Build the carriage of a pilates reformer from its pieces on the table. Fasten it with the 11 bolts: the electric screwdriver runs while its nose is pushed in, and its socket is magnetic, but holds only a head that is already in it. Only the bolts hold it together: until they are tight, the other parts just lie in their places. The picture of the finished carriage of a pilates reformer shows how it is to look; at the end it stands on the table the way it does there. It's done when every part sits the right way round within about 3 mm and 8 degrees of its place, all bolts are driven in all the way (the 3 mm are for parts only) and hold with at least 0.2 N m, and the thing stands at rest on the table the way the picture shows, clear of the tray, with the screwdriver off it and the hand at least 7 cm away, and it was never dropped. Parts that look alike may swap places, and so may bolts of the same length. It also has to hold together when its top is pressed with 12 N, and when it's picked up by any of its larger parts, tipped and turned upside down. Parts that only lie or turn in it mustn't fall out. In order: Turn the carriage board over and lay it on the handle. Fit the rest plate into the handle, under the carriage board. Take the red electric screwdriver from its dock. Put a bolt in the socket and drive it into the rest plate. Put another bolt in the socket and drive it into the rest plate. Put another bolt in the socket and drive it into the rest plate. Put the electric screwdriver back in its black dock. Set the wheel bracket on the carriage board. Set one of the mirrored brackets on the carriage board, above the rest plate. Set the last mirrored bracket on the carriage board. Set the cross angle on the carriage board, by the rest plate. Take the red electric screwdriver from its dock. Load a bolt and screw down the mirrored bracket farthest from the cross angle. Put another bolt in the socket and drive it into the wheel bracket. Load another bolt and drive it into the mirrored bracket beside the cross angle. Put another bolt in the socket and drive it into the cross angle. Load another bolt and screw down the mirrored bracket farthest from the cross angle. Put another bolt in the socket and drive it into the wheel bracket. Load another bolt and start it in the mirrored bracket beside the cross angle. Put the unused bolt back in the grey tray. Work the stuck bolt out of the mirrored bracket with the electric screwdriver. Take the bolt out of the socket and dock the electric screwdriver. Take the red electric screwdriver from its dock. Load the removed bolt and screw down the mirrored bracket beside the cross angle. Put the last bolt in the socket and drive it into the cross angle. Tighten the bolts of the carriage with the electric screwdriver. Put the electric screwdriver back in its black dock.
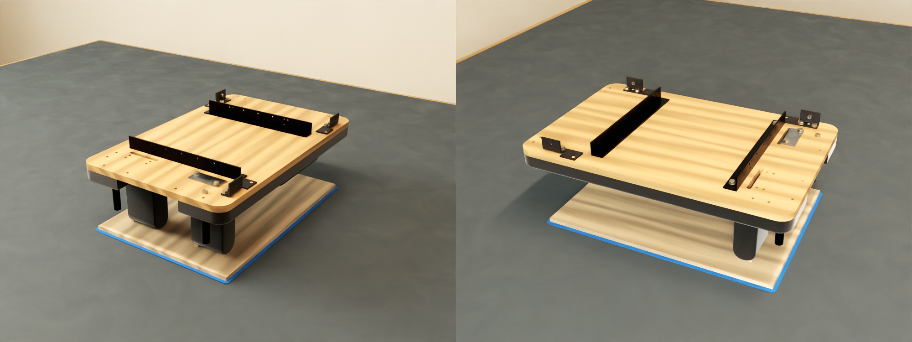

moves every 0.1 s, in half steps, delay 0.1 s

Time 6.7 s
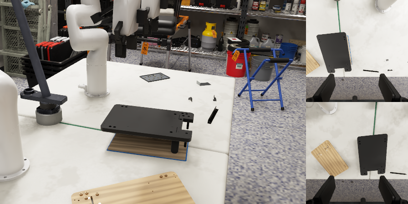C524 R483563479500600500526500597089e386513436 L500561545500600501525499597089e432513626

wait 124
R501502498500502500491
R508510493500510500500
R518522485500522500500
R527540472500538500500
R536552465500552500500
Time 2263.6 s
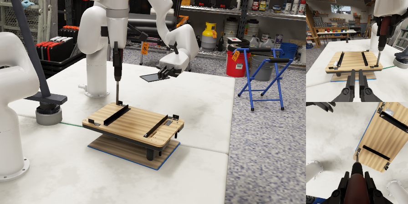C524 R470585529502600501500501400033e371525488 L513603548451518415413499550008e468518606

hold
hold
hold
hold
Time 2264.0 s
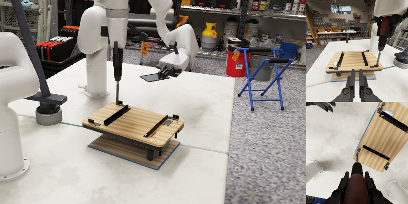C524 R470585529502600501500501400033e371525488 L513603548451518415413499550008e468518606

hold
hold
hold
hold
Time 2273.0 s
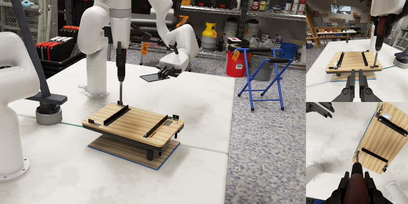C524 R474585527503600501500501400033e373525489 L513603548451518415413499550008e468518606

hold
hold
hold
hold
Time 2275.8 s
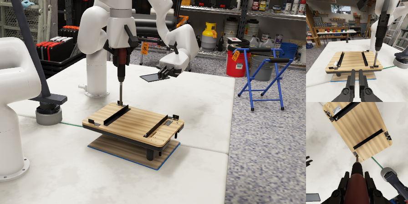C524 R474585528502600498410501456033e371537502 L513603548451518415413499550008e468518606

hold
R500498500
hold
hold
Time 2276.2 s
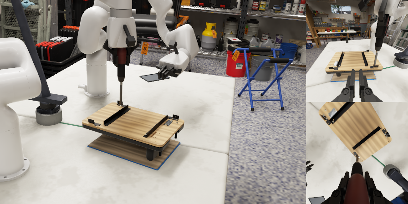C524 R474585528502600498409501458033e371537503 L513603548451518415413499550008e468518606

hold
hold
hold
hold
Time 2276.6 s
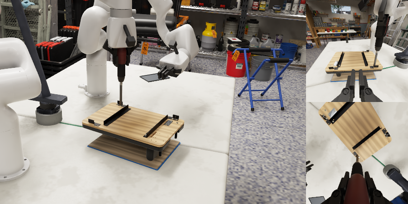C524 R474585528502600498409501458033e371537503 L513603548451518415413499550008e468518606

hold
hold
hold
hold
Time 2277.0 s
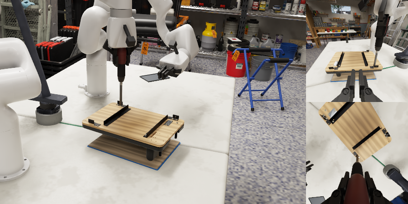C524 R474585528502600498409501458033e371537503 L513603548451518415413499550008e468518606

hold
hold
hold
hold
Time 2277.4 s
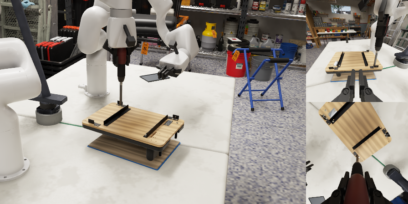C524 R474585528502600498409501458033e371537503 L513603548451518415413499550008e468518606

hold
hold
hold
hold
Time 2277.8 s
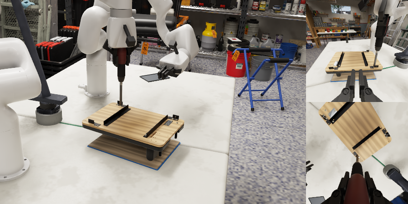C524 R474585528502600498409501458033e371537503 L513603548451518415413499550008e468518606

hold
hold
hold
hold
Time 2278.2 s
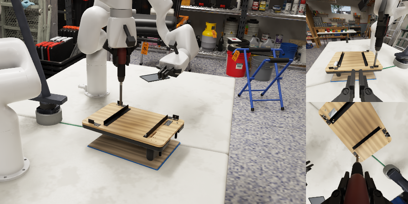C524 R474585528502600498409501458033e371537503 L513603548451518415413499550008e468518606

hold
R500500500
R500502500
R500506500
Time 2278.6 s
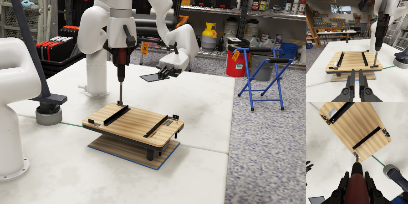C524 R474586528502600498409501458033e371537503 L513603548451518415413499550008e468518606

R498508499
R498510499
R498514499
hold
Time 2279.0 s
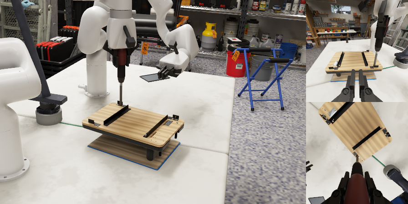C524 R474586528502600498409501458033e371537503 L513603548451518415413499550008e468518606

R498512499
hold
hold
hold
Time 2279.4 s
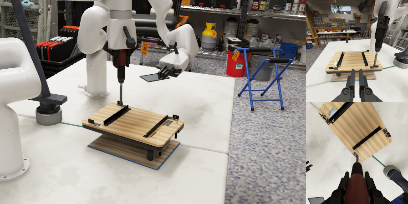C524 R474586528502600498409501458033e371537503 L513603548451518415413499550008e468518606

hold
R498512499
hold
hold
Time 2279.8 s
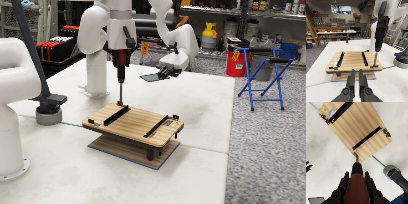C524 R474587528502600498409501458033e371537503 L513603548451518415413499550008e468518606

hold
hold
hold
R497510501
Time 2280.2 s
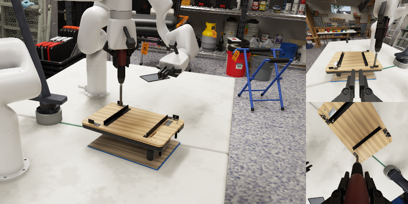C524 R474587528502600498409501458033e371537503 L513603548451518415413499550008e468518606

R497504501
R499500502
R500496500
R500496500
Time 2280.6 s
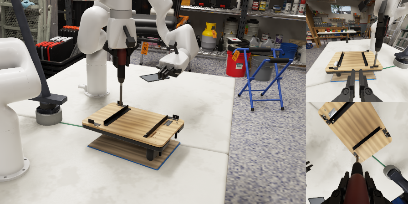C524 R474586528502600497409501458033e371537503 L513603548451518415413499550008e468518606

R500498500
hold
hold
R500498500
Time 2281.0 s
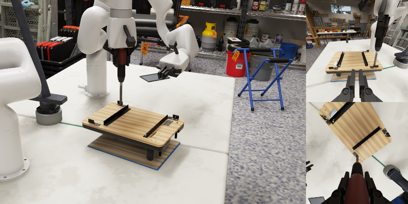C524 R474585528502600498409501458033e371537503 L513603548451518415413499550008e468518606

hold
hold
hold
hold
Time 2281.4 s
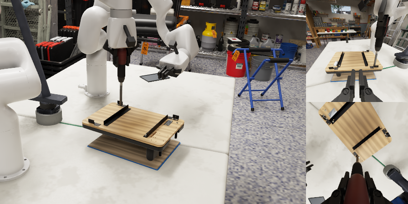C524 R474586528502600498409501458033e371537503 L513603548451518415413499550008e468518606

hold
hold
hold
hold
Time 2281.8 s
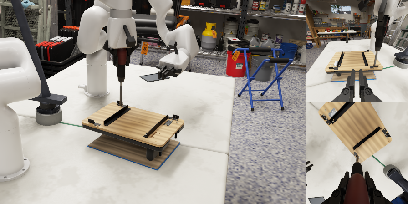C524 R474586528502600498409501458033e371537503 L513603548451518415413499550008e468518606

hold
hold
hold
hold
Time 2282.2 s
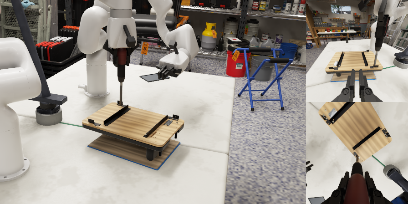C524 R474585528502600498409501458033e371537503 L513603548451518415413499550008e468518606

hold
hold
hold
hold
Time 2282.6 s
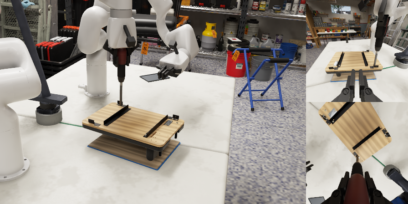C524 R474585528502600498409501458033e371537503 L513603548451518415413499550008e468518606

hold
hold
hold
hold
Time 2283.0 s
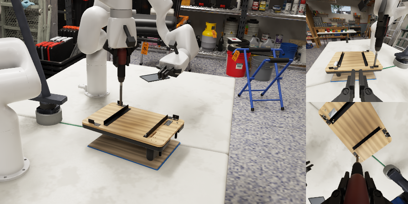C524 R474585528502600498409501458033e371537503 L513603548451518415413499550008e468518606

hold
hold
hold
hold
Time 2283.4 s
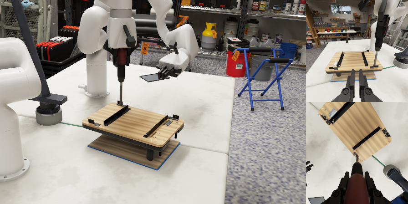C524 R474586528502600498409501458033e371537503 L513603548451518415413499550008e468518606

hold
hold
hold
hold
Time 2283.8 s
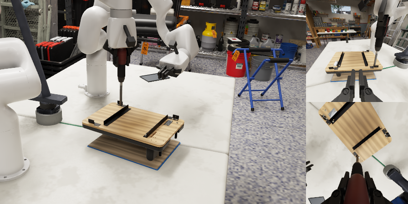C524 R474586528502600498409501458033e371537503 L513603548451518415413499550008e468518606

hold
hold
hold
hold
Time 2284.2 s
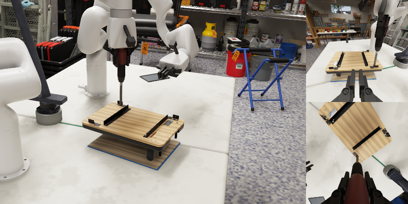C524 R474585528502600498409501458033e371537503 L513603548451518415413499550008e468518606

hold
hold
hold
hold
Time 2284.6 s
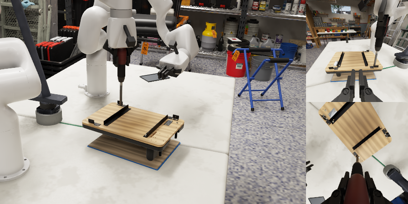C524 R474585528502600498409501458033e371537503 L513603548451518415413499550008e468518606

hold
hold
hold
hold
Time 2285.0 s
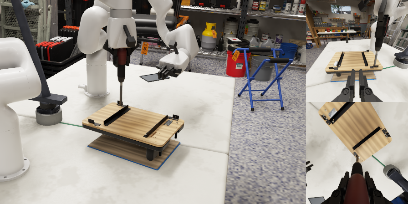C524 R474585528502600498409501458033e371537503 L513603548451518415413499550008e468518606

R500498500
R500496500
R500492500
R500488500
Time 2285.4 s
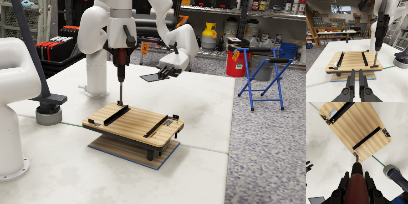C524 R474585528502600498409501458033e371537503 L513603548451518415413499550008e468518606

R500486500
R500484500
R500486500
R500492500
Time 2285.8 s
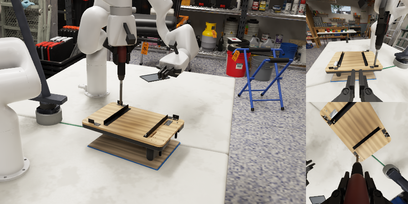C524 R474583528502600498409501458033e372536502 L513603548451518415413499550008e468518606

R500494500
hold
hold
hold
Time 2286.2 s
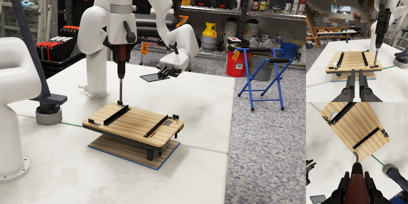C524 R474582528502600498409501458033e372536502 L513603548451518415413499550008e468518606

hold
hold
hold
hold
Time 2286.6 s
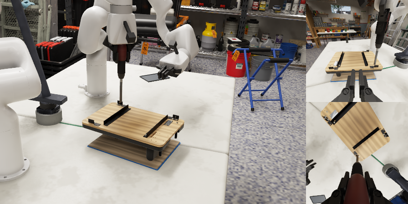C524 R474582528502600498409501458033e372536502 L513603548451518415413499550008e468518606

hold
hold
hold
hold
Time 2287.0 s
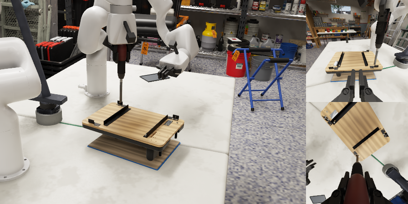C524 R474582528502600498409501458033e372536502 L513603548451518415413499550008e468518606

hold
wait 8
R500496500
R504490498500496500500
R513484494500490500500
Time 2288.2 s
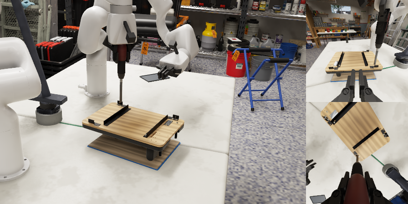C524 R474582528502600498409501458033e372536502 L513603548451518415413499550008e468518606

R525480484500480500500
R539482476500468500500
R558482462501454498500e546470485
R574486450500442500500
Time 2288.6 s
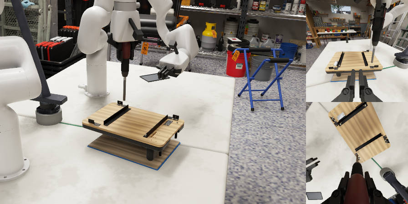C524 R480578524502600498419501442033e379531499 L513603548451518415413499550008e468518606

R582490445500434500500
R584490449501432498500
R587490448501430498500e577468458
R584492449501434498500
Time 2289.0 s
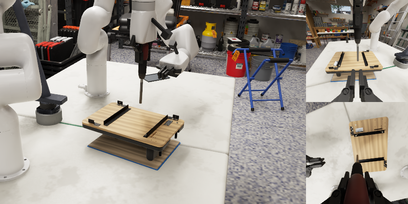C524 R498576513502600500455501411033e395523491 L513603548451518415413499550008e468518606

R575500457501442498500
R562506464501452498500
R542512478501466498500
R529514486500478500500
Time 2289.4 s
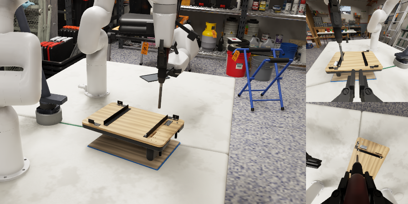C524 R513577504502600501493501400033e407521486 L513603548451518415413499550008e468518606

R512516495
R503512499
hold
hold
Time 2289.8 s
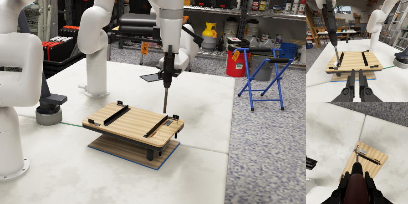C524 R515580503502600501500501400033e409521487 L513603548451518415413499550008e468518606

hold
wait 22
R500502500
R500504500
R500510500
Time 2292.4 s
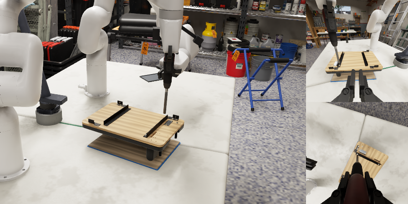C524 R515580503502600501500501400033e408521487 L513603548451518415413499550008e468518606

R500512500
R500512500
R500508500
R500506500
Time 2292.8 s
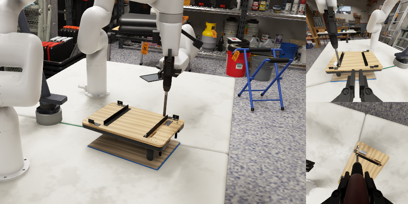C524 R515583503502600501500501400033e408522487 L513603548451518415413499550008e468518606

R500506500
R502504501
R500504500
hold
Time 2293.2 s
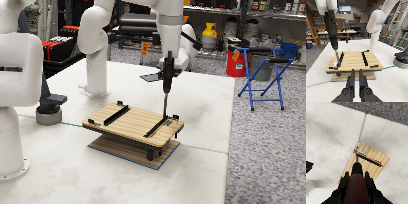C524 R515584503502600501500501400033e408522488 L513603548451518415413499550008e468518606

hold
hold
hold
hold
